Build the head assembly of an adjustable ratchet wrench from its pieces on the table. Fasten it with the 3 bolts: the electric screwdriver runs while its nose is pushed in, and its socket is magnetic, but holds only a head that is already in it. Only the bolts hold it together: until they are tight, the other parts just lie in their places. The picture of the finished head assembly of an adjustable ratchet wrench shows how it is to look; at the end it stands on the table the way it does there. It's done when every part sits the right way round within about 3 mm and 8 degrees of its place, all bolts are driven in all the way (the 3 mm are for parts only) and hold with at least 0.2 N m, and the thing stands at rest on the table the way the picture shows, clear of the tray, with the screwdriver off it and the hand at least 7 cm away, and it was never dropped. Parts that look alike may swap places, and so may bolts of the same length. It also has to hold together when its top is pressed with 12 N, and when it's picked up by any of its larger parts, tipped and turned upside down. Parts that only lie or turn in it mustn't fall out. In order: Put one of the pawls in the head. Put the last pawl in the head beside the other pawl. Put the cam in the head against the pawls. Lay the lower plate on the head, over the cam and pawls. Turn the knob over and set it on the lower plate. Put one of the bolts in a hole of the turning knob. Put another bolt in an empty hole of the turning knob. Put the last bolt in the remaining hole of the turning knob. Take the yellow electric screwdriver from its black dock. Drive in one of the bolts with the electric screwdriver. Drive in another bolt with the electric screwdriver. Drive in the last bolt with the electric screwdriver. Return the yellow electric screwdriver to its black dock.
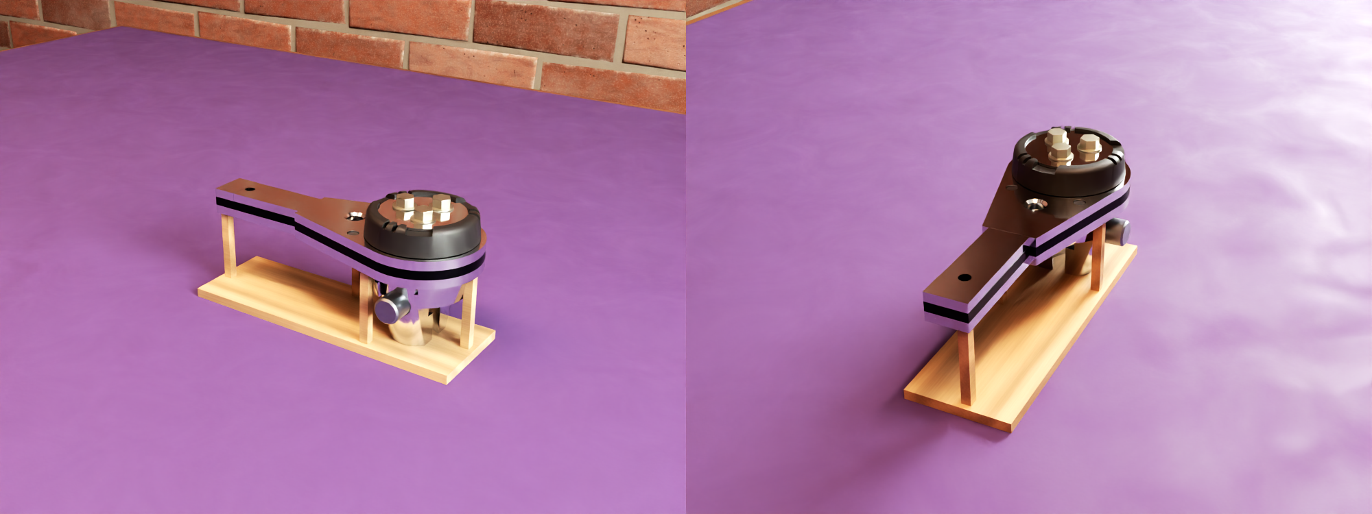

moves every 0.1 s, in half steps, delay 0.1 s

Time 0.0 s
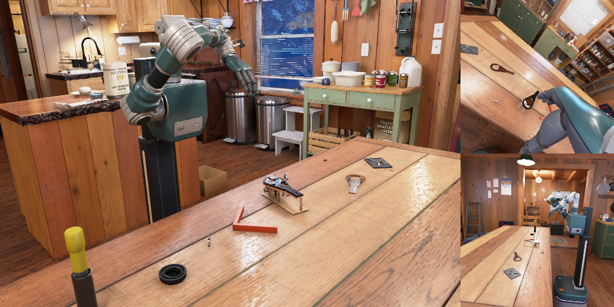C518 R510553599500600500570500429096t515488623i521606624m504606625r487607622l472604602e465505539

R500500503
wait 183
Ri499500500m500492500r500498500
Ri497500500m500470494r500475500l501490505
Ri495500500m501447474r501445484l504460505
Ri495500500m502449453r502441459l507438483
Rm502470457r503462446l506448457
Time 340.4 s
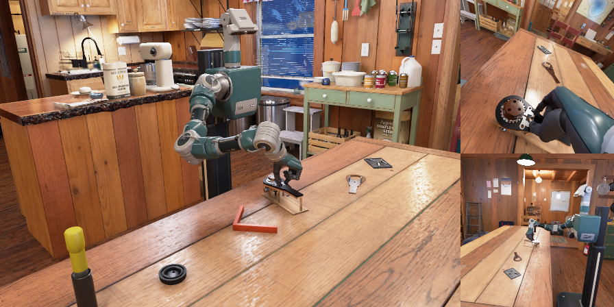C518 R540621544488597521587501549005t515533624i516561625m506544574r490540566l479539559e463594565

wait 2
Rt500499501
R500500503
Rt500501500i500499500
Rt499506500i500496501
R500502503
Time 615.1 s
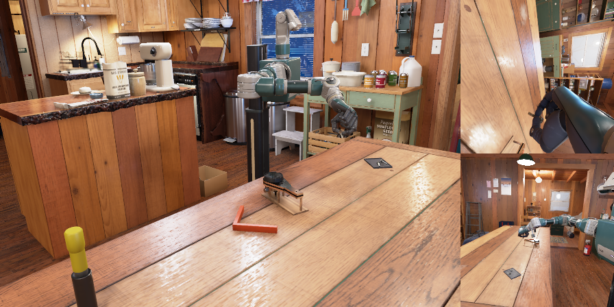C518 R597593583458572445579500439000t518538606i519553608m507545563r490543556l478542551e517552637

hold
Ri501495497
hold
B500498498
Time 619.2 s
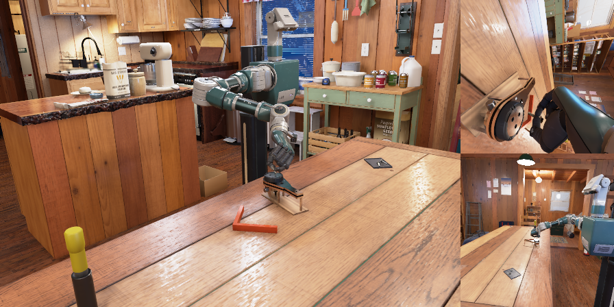C518 R531612547443572460557500418000t518538606i519553608m507545563r490543556l478542551e473554621

Rt500505497
hold
hold
hold
hold
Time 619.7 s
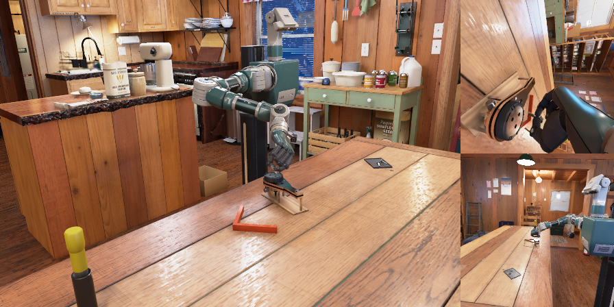C518 R531612547443572460557500418000t518538606i519553608m507545563r490543556l478542551e473554621

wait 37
R500498506
R501500507499500501500
R501502510497500503500
R503504511497500506500
R502504514497500506500
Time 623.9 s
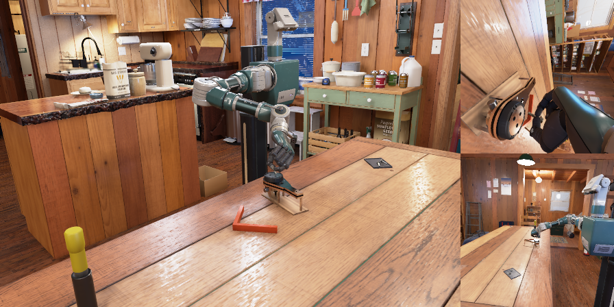C518 R531613548442570459557500418000t518538606i519553608m507545563r490543556l478542551e473554621

R502504514496500504500
R501504513496500504500
R501504510
R501504507500500503500
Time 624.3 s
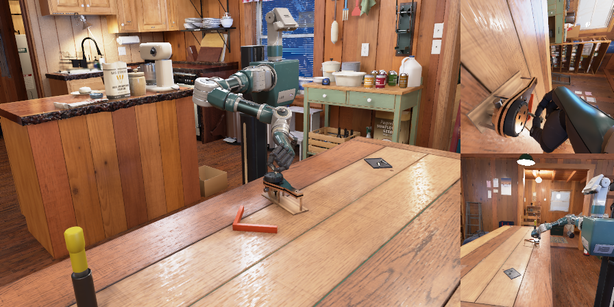C518 R532614550440568458557500418000t518538606i519553608m507545563r490543556l478542551e474554621

R500504506
R500504503
R499502501
R499502501499500501500
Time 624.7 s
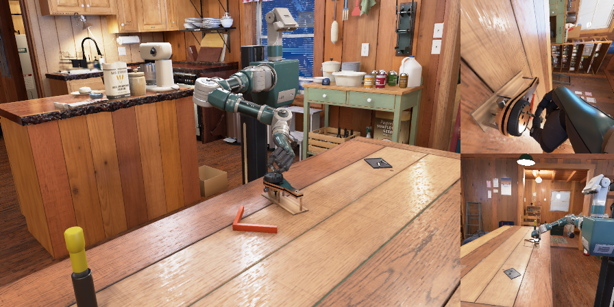C518 R532615550439567458557500418000t518538606i519553608m507545563r490543556l478542551e474554621

R499502501
R499502501497500503500
R499500501496500504500
R503500503493500510500
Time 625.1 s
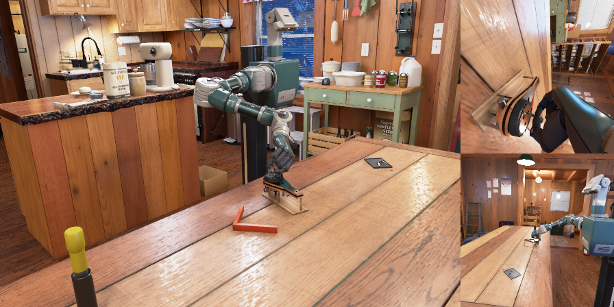C518 R531615550438565457557500418000t518538606i519553608m507545563r490543556l478542551e474554620

R504500504488500517500
R506500506484500521500
R505500509484500524500
R505500509484500524500i501495496
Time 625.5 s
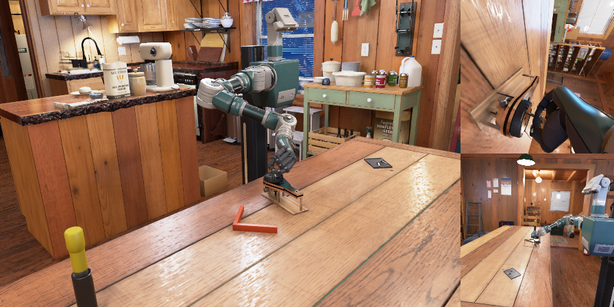C518 R532615551429551451557500418000t518538606i519553608m507545563r490543556l478542551e479556617

R507500507484500524500e532502481
R506502506484500524500
R506500506485500519500
R503504506488500514500
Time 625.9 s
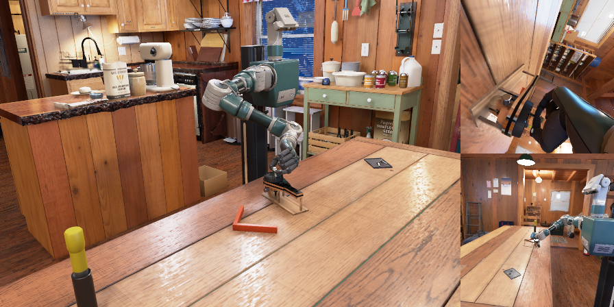C518 R533615551423533446557500418000t518538606i519553608m507545563r490543556l478542551e486557613

R503504506493500510500
R503506503497500506500
R503506503498500504500
R501504504
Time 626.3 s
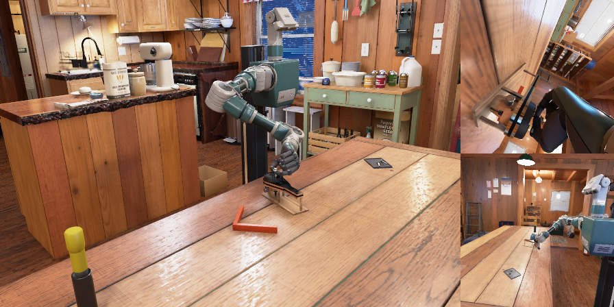C518 R533616551421527445557500418000t518538606i519553608m507545563r490543556l478542551e489558612

R501502504499500501500
hold
hold
hold
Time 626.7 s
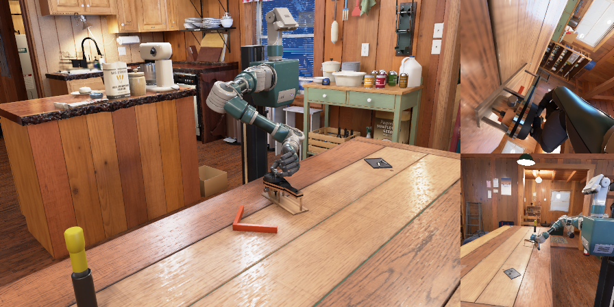C518 R533617551421526445557500418000t518538606i519553608m507545563r490543556l478542551e489558612

hold
hold
hold
hold
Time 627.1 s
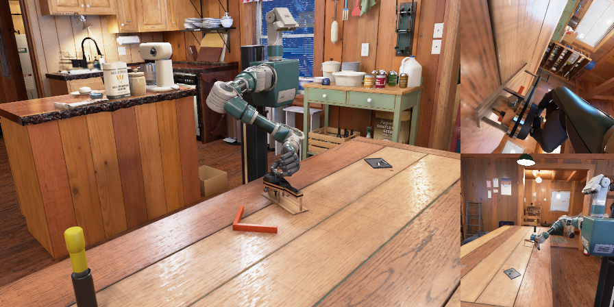C518 R533617551421526445557500418000t518538606i519553608m507545563r490543556l478542551e489558612

Rt501504498i501495497
Rt500502499i500498499
Rt500499500i500501500
hold
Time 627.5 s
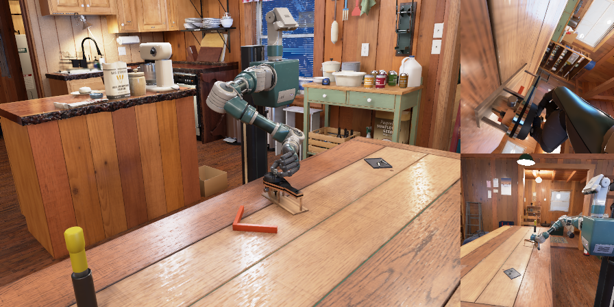C518 R533617551421526445557500418000t518538606i519553608m507545563r490543556l478542551e489558612

Rt500498500i500502500
Rt500497500i500503500
Rt500497500i500503500
Ri500504500m500499503r500499502l500499501
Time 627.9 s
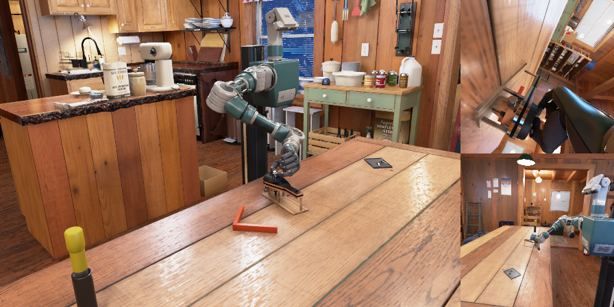C518 R533617551421526445557500418001t518535606i519556608m507545563r490543556l478542551e489558612

Rt499500500i499503500m500499505r500498504l500498504
Rm500499507l500499503
Rt500499500i499502499m500500506
Rt500495501i499505499m500500505r500499505l501498503
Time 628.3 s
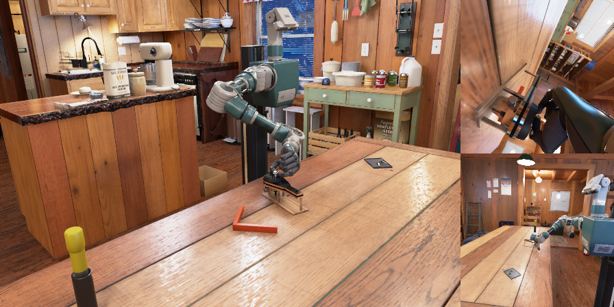C518 R533617551421526445557500418002t517534606i518560608m507543570r490541560l478540554e489558612

R500496503m500499503l501498503
R503494506t500497500m500500502r500500504l501498503
R507494507m500500502r500500502l500500502
R510492510503500494500r500500502
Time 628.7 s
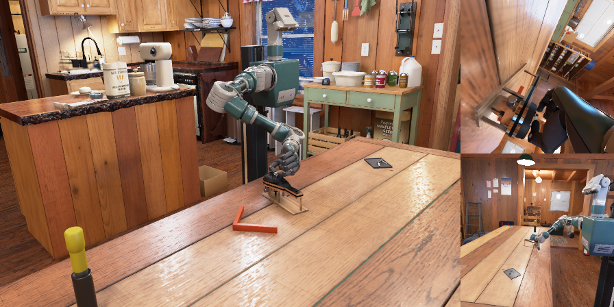C518 R534616552421526445557500418009t518530606i518564607m507543573r490540564l479538558e489558612

R512488513507500490500
R508484509515500481500l500501501
R503482503519500471500
R499482501524500464500
